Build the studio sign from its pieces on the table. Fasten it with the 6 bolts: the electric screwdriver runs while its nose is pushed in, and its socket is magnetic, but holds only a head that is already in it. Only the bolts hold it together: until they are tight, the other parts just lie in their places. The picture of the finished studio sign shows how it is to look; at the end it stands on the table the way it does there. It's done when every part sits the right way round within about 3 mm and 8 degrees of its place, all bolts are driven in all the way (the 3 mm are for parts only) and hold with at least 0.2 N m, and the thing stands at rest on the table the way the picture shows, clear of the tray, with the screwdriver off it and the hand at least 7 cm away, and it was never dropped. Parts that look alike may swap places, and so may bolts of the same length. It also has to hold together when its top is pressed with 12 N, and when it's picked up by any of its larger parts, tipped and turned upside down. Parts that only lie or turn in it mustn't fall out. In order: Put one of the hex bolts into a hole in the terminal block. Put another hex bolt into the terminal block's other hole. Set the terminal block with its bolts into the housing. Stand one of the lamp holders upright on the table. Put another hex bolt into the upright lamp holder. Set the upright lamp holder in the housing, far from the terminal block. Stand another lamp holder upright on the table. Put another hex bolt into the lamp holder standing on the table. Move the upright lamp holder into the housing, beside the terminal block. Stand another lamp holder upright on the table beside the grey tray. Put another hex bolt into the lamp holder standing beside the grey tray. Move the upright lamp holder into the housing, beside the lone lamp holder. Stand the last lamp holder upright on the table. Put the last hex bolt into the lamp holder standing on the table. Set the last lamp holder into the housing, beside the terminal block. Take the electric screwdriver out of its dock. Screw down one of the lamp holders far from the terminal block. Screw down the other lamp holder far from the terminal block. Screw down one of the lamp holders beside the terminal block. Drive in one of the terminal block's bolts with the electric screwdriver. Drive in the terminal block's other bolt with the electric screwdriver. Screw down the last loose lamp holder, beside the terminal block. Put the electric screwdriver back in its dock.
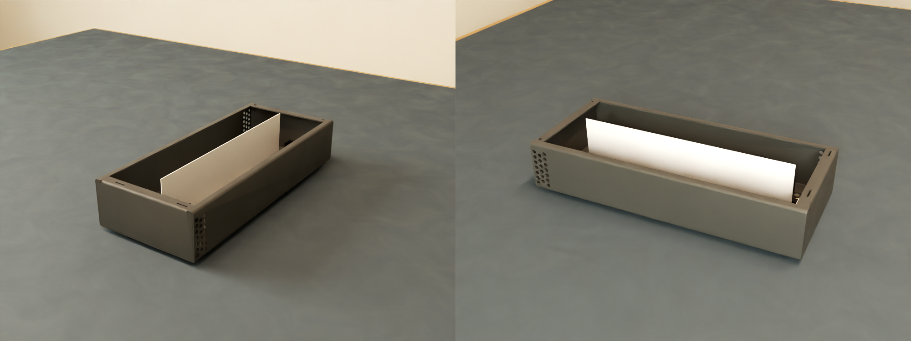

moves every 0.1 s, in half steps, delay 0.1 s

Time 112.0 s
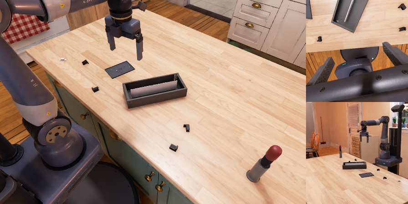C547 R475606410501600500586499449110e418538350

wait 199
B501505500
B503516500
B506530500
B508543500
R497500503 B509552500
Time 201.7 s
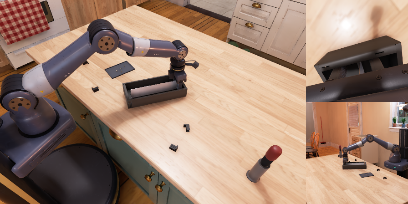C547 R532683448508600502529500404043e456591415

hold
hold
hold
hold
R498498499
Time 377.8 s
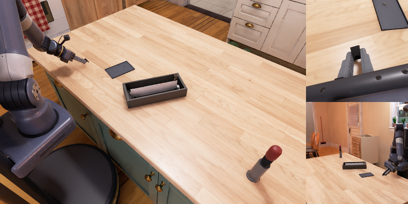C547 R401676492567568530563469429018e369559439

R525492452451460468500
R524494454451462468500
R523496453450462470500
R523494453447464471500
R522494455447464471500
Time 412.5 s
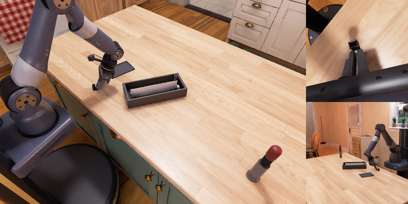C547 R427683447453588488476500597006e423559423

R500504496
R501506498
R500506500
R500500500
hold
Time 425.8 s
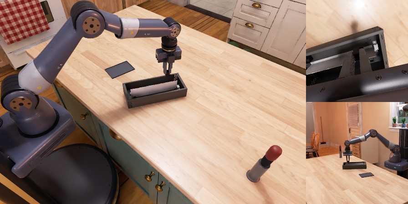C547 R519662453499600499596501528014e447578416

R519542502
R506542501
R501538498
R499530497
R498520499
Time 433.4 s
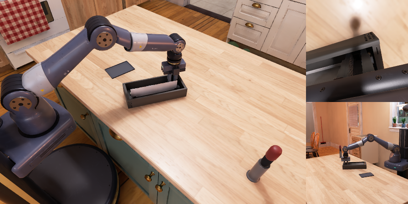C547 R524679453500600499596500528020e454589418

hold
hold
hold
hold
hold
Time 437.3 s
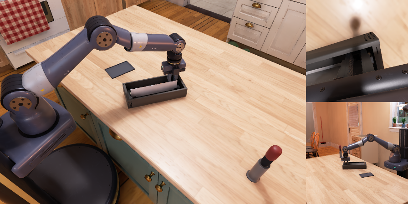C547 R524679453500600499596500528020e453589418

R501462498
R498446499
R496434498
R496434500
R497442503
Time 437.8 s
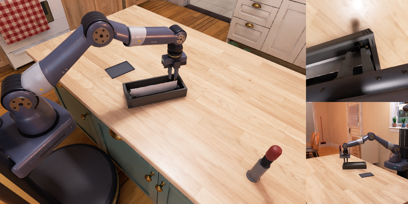C547 R524667453500600499596500528020e451585417

R497458501
R498474499
R499488497
hold
hold
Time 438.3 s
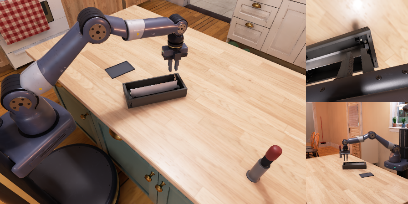C547 R524657453500600499596500528020e450582417

hold
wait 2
B499494500
B497484500
B495473500
B493463500
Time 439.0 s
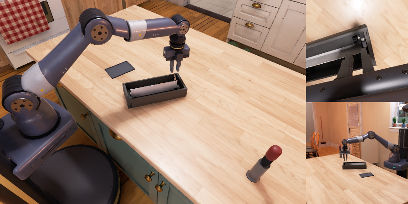C547 R527657451500600499596500528020e452582415

B491454500
B489446500
B488442500
B488437500
B488435500
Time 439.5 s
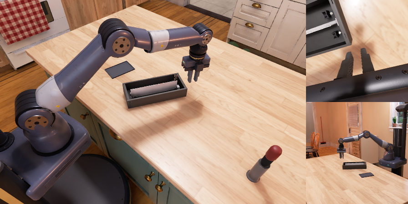C547 R548657431500600499596500528020e471582397

B488436500
B488438500
B489444500
B490450500
B492457500
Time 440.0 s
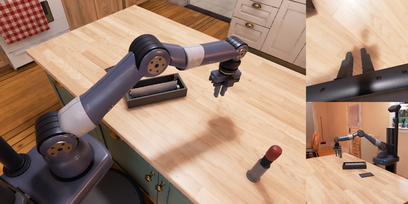C547 R574658409500600500596500528020e497582374

B493466500
B495477500
B498489500
hold
hold
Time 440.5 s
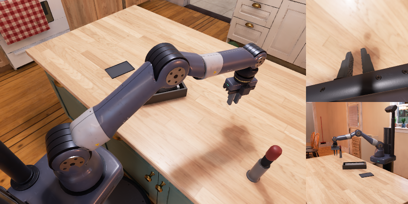C547 R584658400500600500596500528020e509582363

hold
hold
hold
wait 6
R498498499500500500540
R500490496501500498540
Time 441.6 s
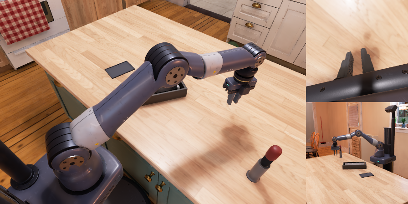C547 R583658400500600499596500528020e509582363

R501480492501502498538
R503464484502506496500
R502450475502508496500
R504438460502512494500
R508430447502518494500
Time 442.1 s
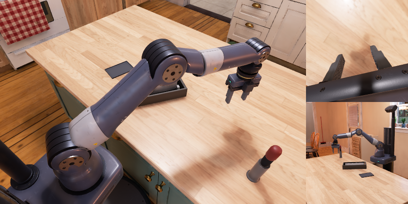C547 R584649396503600500597497524062e508578361

R511430435502522494500
R514432428502524496500
R514444423503526499500
R512454418502528501500
R512462413500530500500
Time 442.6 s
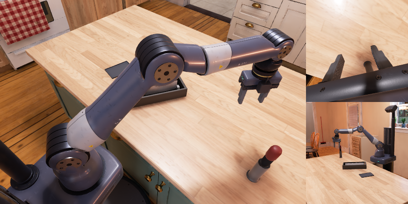C547 R588632377506600502600493502062e504569351

R513470410499532502500
R515480411499534502500
R516488409499534502500
R512496407500532504500
R508500407500532504500
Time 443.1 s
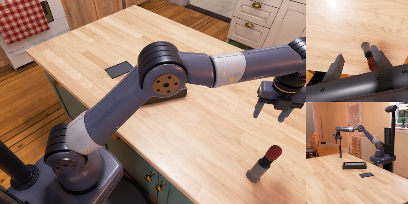C547 R592626353505600500596495471062e506567340

R508506416498530504500
R507508429498526504500
R506512446500518504500
R502508466500512504500
R499506482
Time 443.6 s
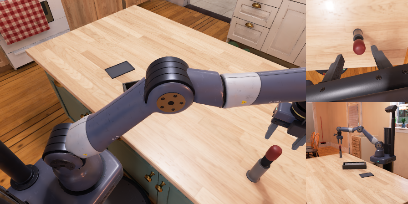C547 R595629334501600500587499450062e509570331

R498502495498502499500
hold
hold
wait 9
R498500499500500500488
R500506500
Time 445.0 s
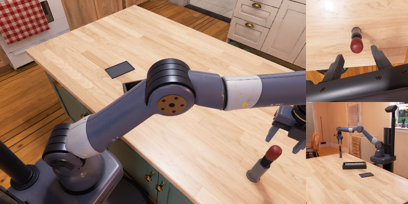C547 R594629332500600499586499448062e510571331

R499512502
R499520502
R497530501
R499540502
R499544502
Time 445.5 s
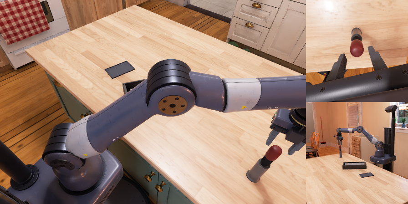C547 R595634333500600499586499448050e510572331

R498546499
R498544499
R498538499
R496532500
R496522500
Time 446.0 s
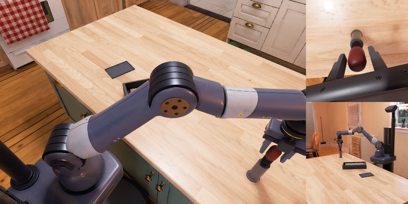C547 R595646333500600499586499448050e512573331

R498514499
hold
hold
R497498501500500500460
R497498501502500501460
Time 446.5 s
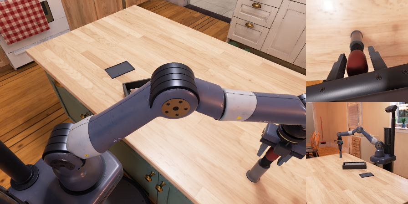C547 R595650333500600499586499448050e512574331

R497498501500500500460
R498498499500500500463
hold
hold
hold
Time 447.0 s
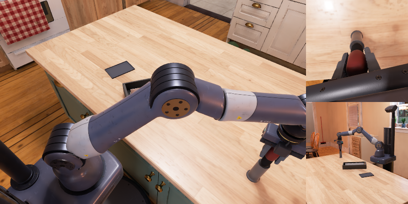C547 R595650333500600499586500448035e512574331

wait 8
R498496499
R498490499
R498480499
R497462501
R497448501
R496436498
R497430497
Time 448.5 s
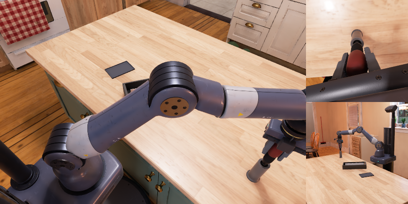C547 R595643333500600499586500448034e511573331

R499426497
R500428500
R500440500
R499454502
R497466501
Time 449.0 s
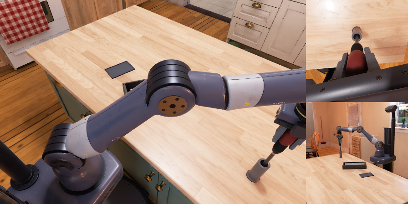C547 R595625332500600499586500448034e511572330

R497478501
R498488499
hold
hold
hold
hold
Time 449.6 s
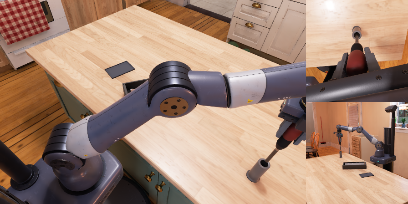C547 R595621333500600499586500448034e511572331

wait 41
R497496501
R491494507
R482492516500498500500
R467488531500494500500
R453486543501490498500
R436484553501486498500
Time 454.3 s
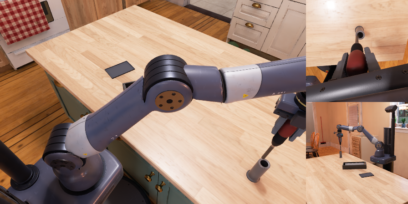C547 R591620336500600499587500450034e507568332

R424486560500486500500
R420488563499486502500
R422490564500484500500
R420494563500484500500
R418496563500486500500
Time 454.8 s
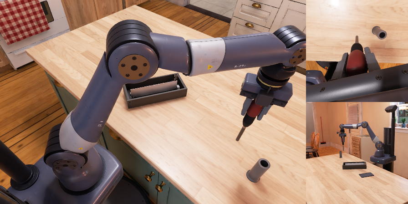C547 R572617352501600499593499462034e489553338

R418496563499486502500
R419492565499486502500
R423494562502486501500
R421496562502484501500
R421498562500484500500
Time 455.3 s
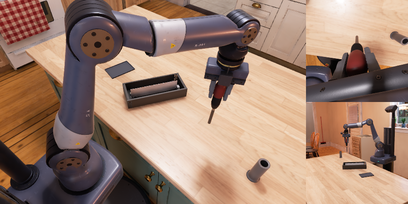C547 R550617370501600499597499475034e472545341

R421500562500486500500
R422502560500486500500
R425502561500486500500
R426502566502484501500
R426504566501484503500
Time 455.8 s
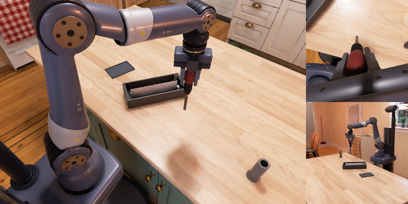C547 R529618387502600499599498489034e460541342

R425504561499486502500
R425506561500486500500
R423508562502486501500
R422510564502486501500
R422512564500484500500
